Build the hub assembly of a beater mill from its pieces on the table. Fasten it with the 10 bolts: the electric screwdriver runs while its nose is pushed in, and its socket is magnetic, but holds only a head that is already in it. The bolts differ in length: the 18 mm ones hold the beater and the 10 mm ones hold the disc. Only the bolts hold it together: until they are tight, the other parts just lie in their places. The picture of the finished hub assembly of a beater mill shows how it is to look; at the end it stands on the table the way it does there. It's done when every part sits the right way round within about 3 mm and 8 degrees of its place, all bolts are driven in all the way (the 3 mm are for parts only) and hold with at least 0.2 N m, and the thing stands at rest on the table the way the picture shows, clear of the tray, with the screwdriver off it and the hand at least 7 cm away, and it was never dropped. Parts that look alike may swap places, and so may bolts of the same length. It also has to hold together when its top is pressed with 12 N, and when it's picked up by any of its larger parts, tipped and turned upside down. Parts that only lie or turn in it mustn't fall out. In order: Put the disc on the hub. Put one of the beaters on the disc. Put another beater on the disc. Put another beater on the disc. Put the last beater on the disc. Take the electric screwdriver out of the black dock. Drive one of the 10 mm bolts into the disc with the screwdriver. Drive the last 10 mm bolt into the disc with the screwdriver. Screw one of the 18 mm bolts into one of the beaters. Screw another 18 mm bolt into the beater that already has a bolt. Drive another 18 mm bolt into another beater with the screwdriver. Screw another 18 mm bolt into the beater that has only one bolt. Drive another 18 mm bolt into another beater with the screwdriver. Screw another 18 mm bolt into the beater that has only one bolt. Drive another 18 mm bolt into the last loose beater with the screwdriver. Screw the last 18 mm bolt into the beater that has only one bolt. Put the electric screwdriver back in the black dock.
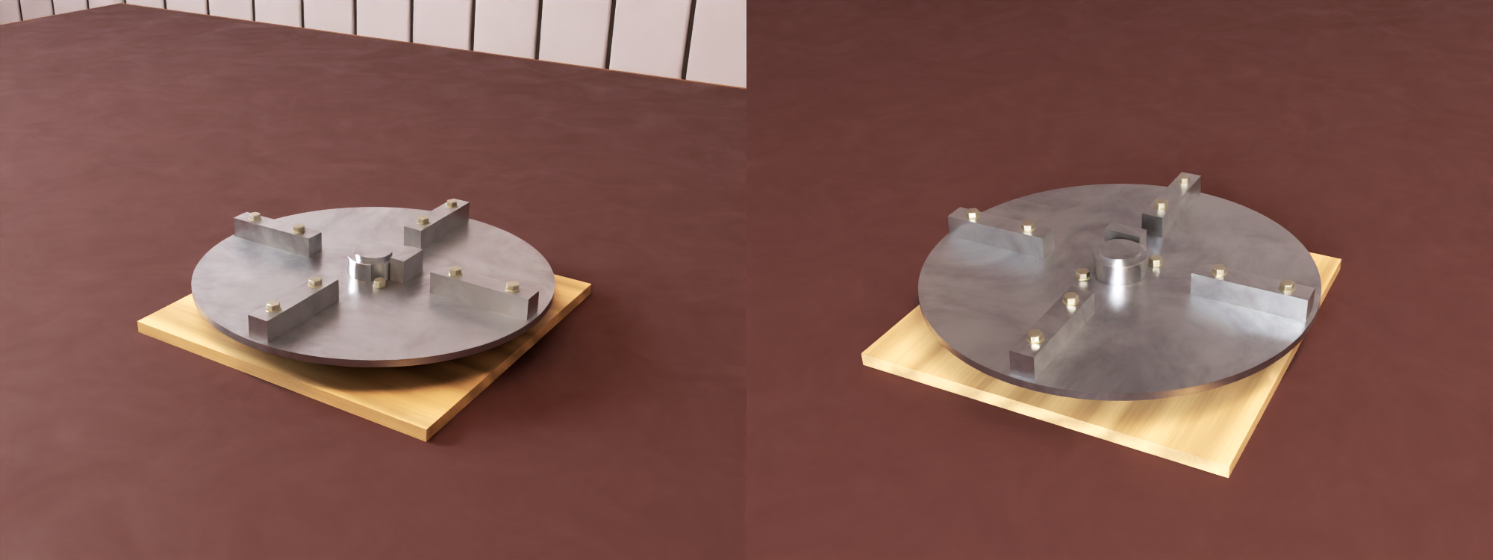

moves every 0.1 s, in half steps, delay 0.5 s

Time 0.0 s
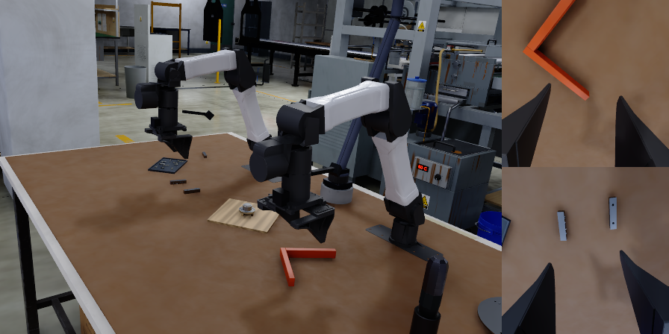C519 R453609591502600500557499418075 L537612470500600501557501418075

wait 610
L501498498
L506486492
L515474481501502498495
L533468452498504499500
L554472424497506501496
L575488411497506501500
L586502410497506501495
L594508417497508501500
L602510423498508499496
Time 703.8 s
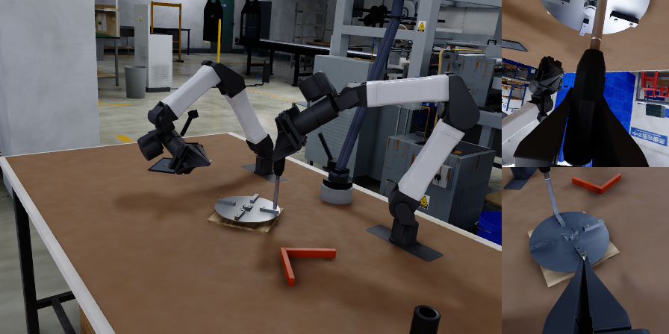C519 R477604561563539433434483427002 L519584543416550522474499403028

L464394517507508524500
L425364535513514543500
L403364546516518556500
L400374551517522561500
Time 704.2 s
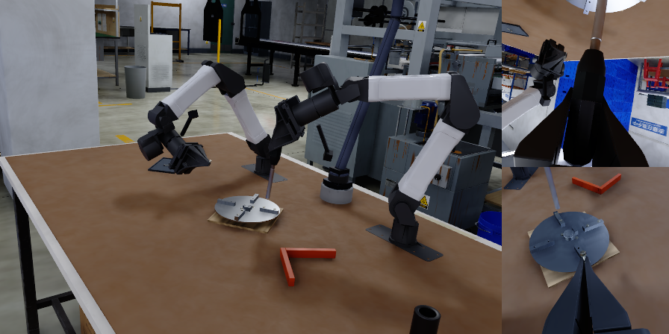C519 R477604561563539433434483427002 L519581543416549523473500404028

L406378549516522563500
L411374543514524567500
L419390536510520562500
L431424527508516549500
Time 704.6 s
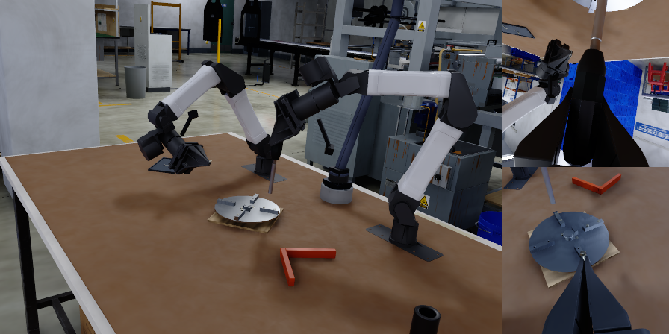C519 R477604561563539433434483427002 L514573546415544529468501405028

L450454521505510537500
L467468519506506528500
L484470514
L491470509
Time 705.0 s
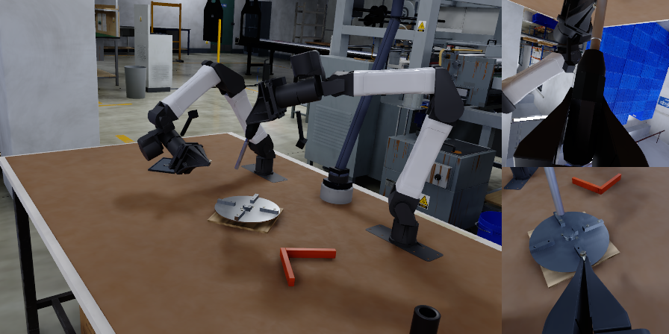C519 R477604561563539433434483427002 L500562554411518542456497410028

hold
hold
hold
hold
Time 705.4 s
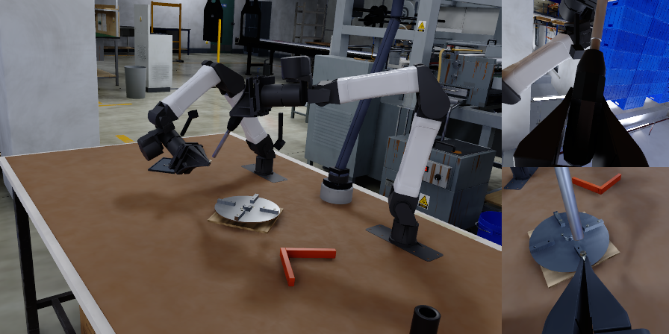C519 R477604561563539433434483427002 L493561558412507547452494412028

hold
hold
R504488497
hold
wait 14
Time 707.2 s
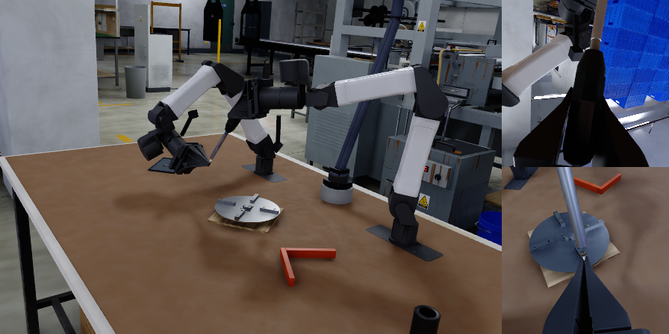C519 R477604561563539433434483427002 L492562558412507548452494412028

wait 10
R502488496495500497500
R501486494489498492500
R502480492486498488500 L495462504503500515500
R505476491488500489500 L495468504502500513500
R507474490491500491500 L496470503503500511500
R507474490494502490500
R507476490 L496468503
R507478488 L497462505504502514500
R508480486 L496456507505502516500
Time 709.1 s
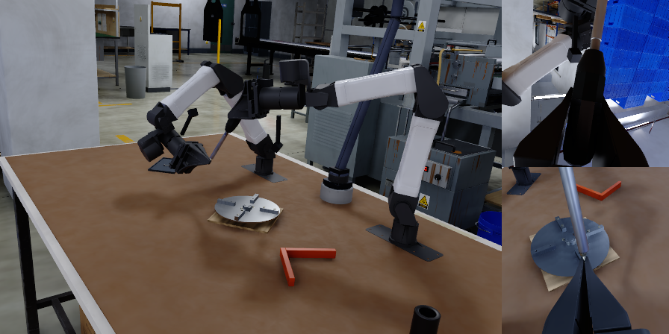C519 R477602561565534432434481427002 L492562558412507547452494412028

R510482485 L497450510506504519500
L498448508
R514484487496500491500
R514486491500500496500 L498450508
R512486495506502501500 L497454510
R512484495511502508500 L498464508504502514500
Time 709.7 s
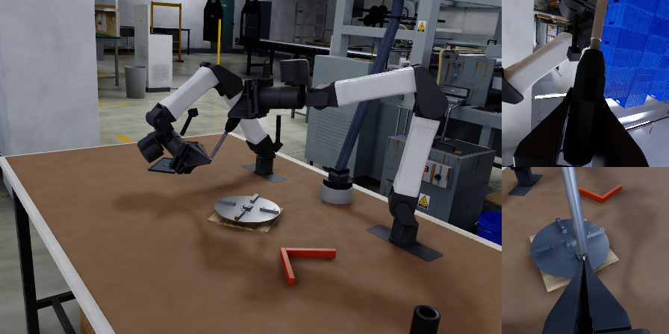C519 R477602560565534432434480427002 L492561558412506548452494413028

R514478496513502514500 L498480508502502508500
R516474495510502512500 L498488508502502505500
R514476496 L500488509502502505500
hold
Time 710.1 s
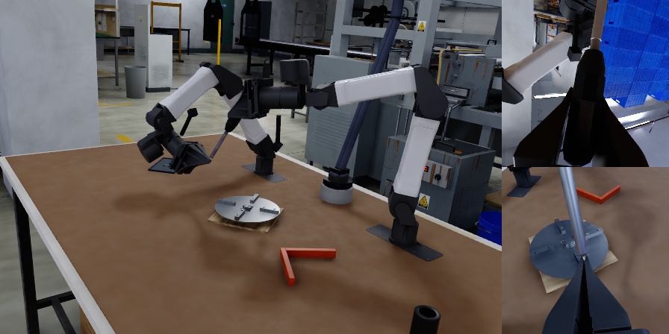C519 R477602560565534431433481428002 L492561558412506548452494413028

hold
hold
hold
hold
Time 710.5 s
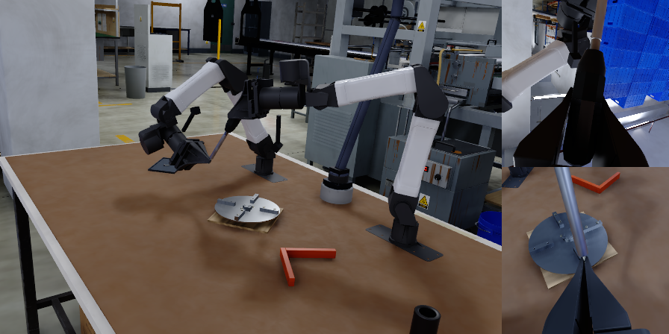C519 R477602560560545434434482427001 L492562558412507547452494412028

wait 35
R514476496496500498514
R511482497498500499509 L501472507503502511500
R506492501500498500500 L502450505504502518500
R493502510 L502442505505502521500
R474508523502500501500 L502442505
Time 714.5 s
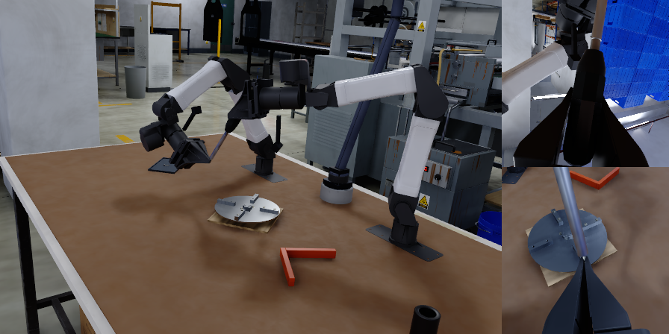C519 R477602560560545434434482427002 L492562558412507547452494412028

R460510528 L502442505
R455510533
R466508525
R481504515501500498500
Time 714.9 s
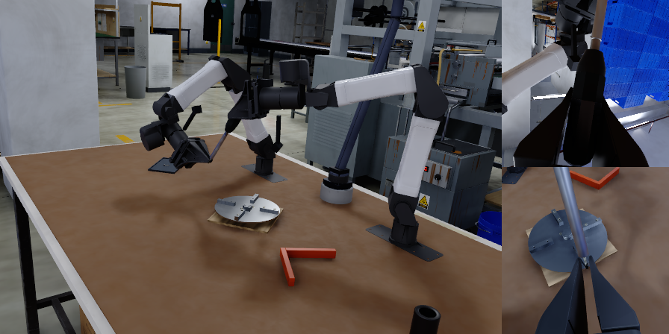C519 R477602561560546434434482427011 L492562558412507547452494412028

hold
hold
hold
hold
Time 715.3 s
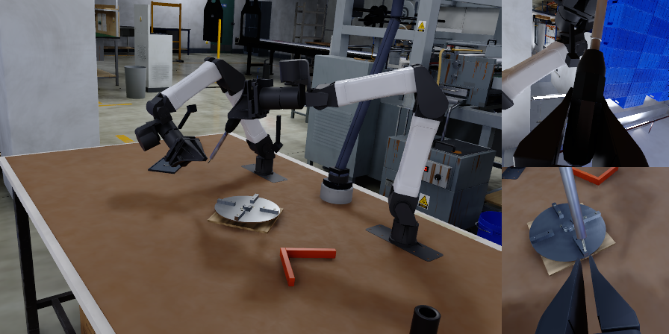C519 R472602565559546434433482428011 L492562558412507547452494412028

hold
hold
hold
hold
